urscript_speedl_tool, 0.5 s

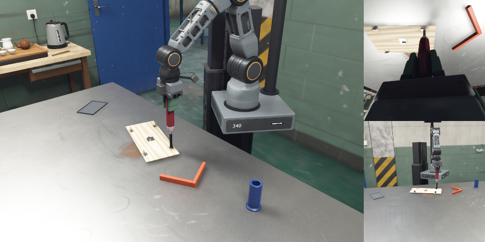R -52 513 1097, -1 100 0, 56 1 -83, 28. Base. Camera 1477, -1 47 88, 100 2 0

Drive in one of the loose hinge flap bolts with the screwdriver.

speedl(in_tool([0.001, -0.004, 0.003, 0.00, 0.00, 0.00]), a=5)
rq_move(255)
set_base([0.000, 0.000, 0.000])
